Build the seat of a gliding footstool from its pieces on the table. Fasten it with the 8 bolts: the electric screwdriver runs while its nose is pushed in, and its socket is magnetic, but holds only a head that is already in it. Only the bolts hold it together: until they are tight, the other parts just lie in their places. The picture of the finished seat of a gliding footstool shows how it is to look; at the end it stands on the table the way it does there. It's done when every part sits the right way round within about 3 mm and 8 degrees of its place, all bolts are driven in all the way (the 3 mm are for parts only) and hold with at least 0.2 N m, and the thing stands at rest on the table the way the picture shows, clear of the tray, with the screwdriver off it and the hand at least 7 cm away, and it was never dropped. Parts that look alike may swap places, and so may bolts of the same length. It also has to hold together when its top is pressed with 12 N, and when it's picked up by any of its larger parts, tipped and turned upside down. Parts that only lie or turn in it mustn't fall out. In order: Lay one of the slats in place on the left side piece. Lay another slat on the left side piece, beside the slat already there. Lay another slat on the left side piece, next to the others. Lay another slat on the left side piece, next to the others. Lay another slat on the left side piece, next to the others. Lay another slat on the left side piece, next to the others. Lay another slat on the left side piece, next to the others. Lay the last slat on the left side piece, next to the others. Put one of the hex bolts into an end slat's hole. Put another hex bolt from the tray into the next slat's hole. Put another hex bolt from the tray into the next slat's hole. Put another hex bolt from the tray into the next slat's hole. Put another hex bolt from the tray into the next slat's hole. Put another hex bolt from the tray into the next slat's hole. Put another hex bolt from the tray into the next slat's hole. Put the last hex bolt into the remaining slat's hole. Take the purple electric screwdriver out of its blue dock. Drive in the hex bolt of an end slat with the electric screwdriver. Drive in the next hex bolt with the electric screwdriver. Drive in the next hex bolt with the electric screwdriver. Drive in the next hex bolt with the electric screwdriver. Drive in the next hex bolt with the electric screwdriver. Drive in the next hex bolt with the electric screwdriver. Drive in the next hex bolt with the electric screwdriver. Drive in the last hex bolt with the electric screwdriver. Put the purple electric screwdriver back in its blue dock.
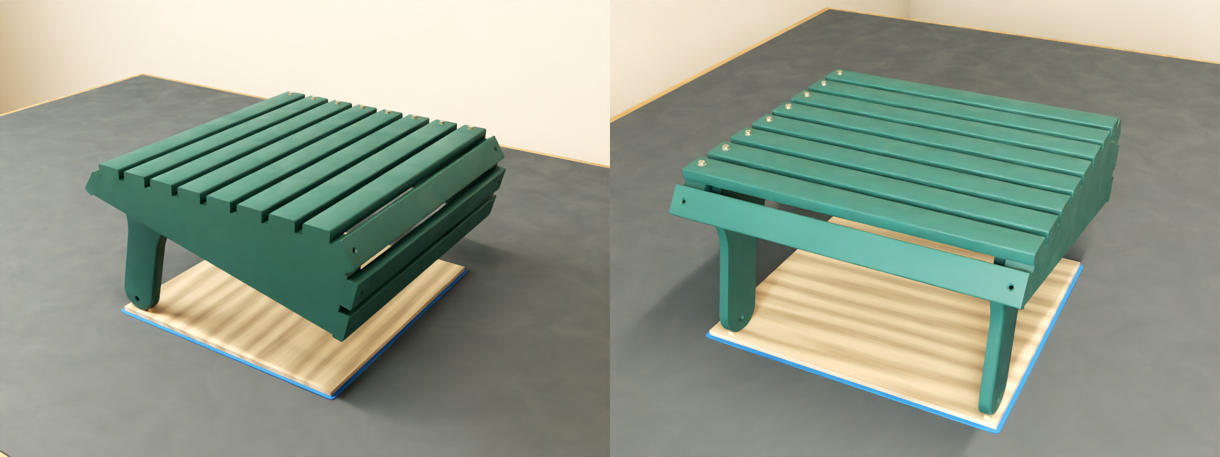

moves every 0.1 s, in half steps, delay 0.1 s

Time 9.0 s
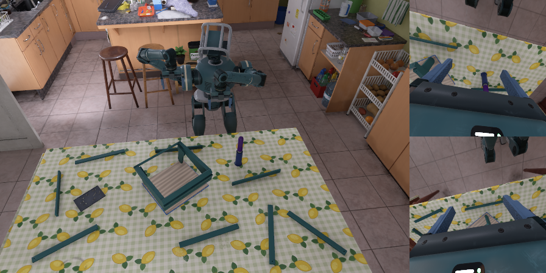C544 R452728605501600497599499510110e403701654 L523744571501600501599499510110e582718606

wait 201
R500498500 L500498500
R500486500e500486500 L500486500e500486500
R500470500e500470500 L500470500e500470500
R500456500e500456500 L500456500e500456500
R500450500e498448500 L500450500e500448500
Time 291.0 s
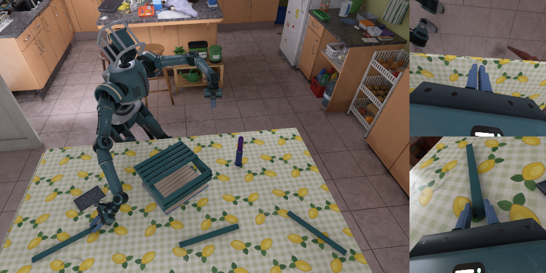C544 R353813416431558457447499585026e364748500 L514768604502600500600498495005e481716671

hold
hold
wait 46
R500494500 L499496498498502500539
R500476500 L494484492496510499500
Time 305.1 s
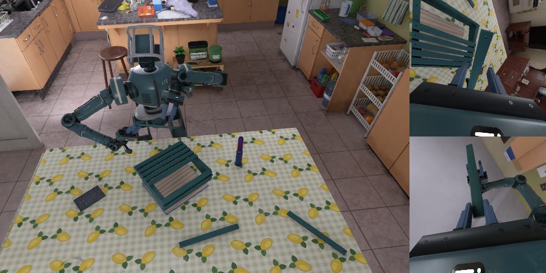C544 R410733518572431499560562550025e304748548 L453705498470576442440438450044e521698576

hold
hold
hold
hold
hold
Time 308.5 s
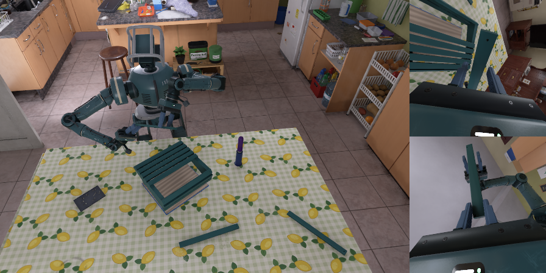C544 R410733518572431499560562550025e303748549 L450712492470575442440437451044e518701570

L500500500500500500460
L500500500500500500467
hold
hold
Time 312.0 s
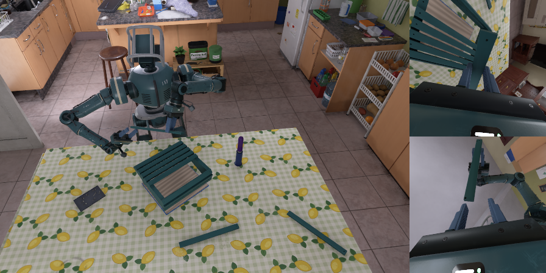C544 R401741518572431498561562549046e300746553 L457721491474583450462444426025e519702570

L542582479536446521500
L542582479535446518500
R500500500 L540582478535446516500
L539580482534444514500
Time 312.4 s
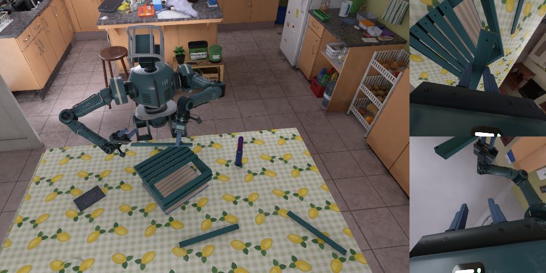C544 R400741518572431497561562549046e300745554 L466739486479591465504465406025e518709567

L540580489532442512500
L539580491531442509500
L538578488529444507500
L531566489521456505500
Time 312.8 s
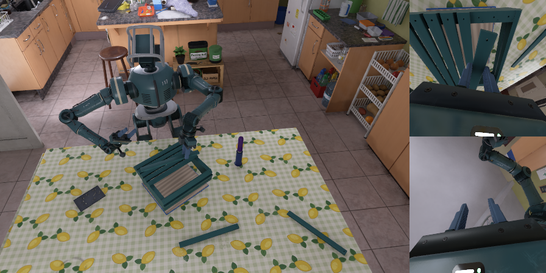C544 R400741518572431497561562549046e300745554 L475758483483597480547490412025e514715563

L523554491514472503500
L511544496506486501500
L501538502
L501520502
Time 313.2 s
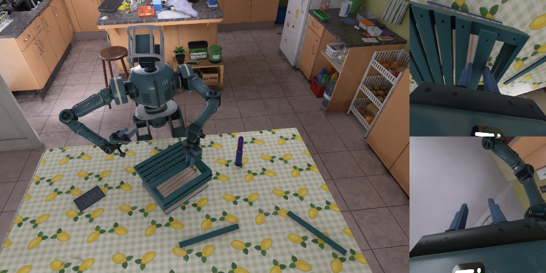C544 R400741518572431497561562549046e300745554 L479769482485598486563499422025e512721560

hold
hold
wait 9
L500502500
L500506502
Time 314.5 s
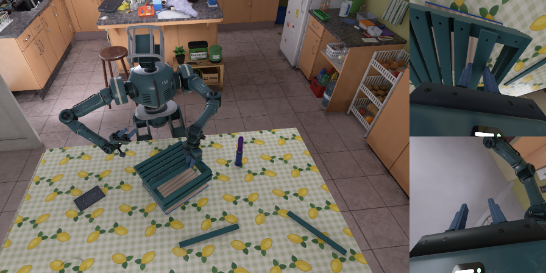C544 R400741518572431497561562549046e300745554 L480771482485598486563499422025e512722561

L500508502
L500508502
L500510500
L502512500
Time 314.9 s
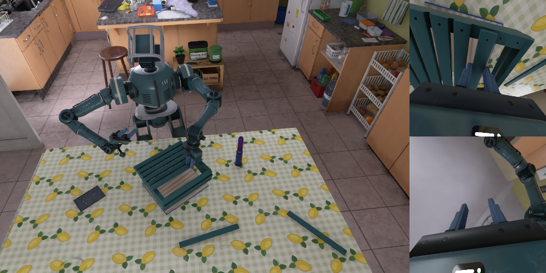C544 R400741518572431497561562549046e300745554 L479773482485598486563499422025e513723561

L500512500
L500512502
L500512502
L500500500
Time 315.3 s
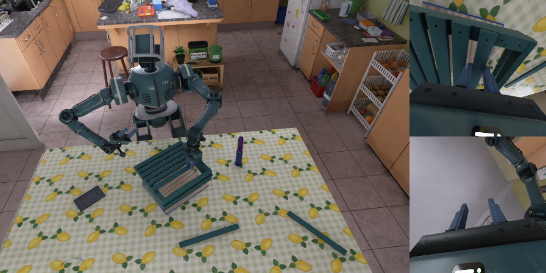C544 R400741518572431497561562549046e300745554 L480775483485598486563499422025e513724561

hold
hold
hold
hold
hold
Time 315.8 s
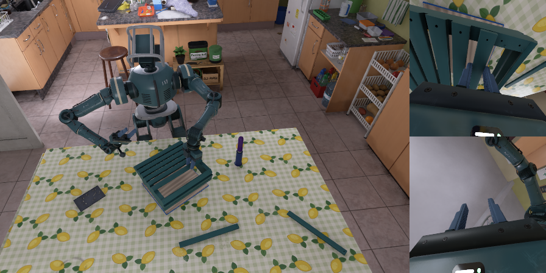C544 R400741518572431497561562549046e300745554 L480775483485598486563499422025e513724561

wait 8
L500500500500500500514
L500500500500500500505
hold
hold
L500496500
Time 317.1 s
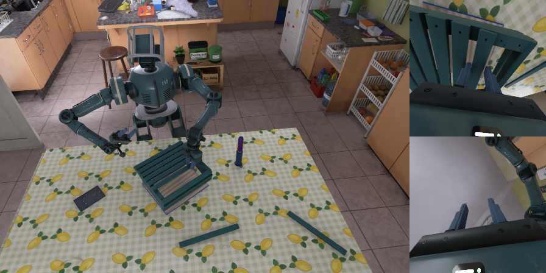C544 R400741518572431497561562549046e300745554 L480775483485598486563499422030e513724561

L500484500
L500478500
L500486500
L500496500500500500477
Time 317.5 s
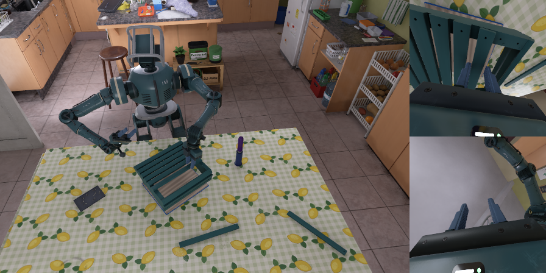C544 R400741518572431497561562549046e300745554 L480772483485598486563499422030e513723561

L500502500
hold
hold
hold
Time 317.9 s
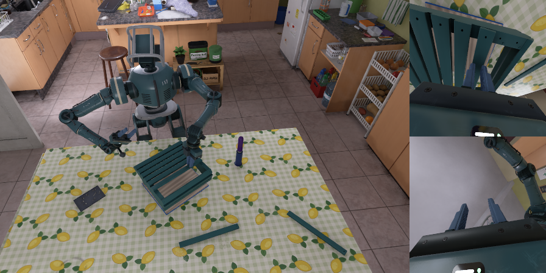C544 R400741518572431497561562549046e300745554 L480772483485598486563499422009e513723561

hold
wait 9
L500504500
L500506500
L500508500
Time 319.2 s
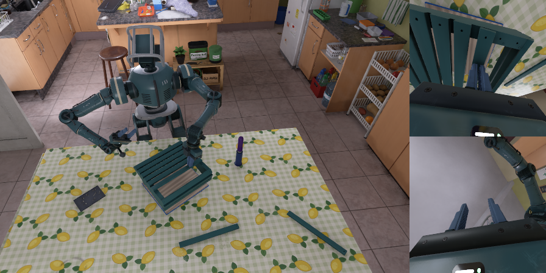C544 R400741518572431497561562549046e300745554 L480772483485598486563499422005e513723561

L500506500
L500508500
hold
L500508502
L499508504
L497508505
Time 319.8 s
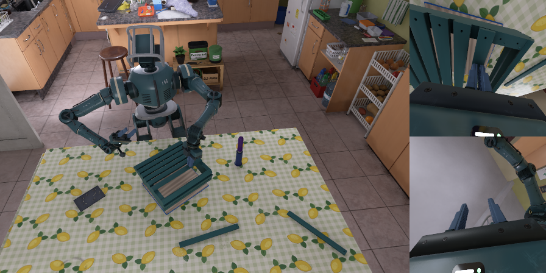C544 R400741518572431497561562549046e300745554 L480772483485598486563498422005e513723561

L496508507
L496508507
L497508505
L495506505
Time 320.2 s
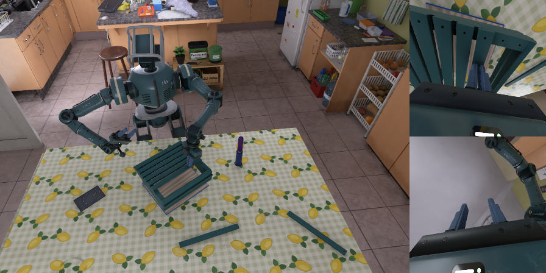C544 R400741518572431497561562549046e300745554 L479773484485598486563498422005e514723562

hold
hold
L497506503
hold
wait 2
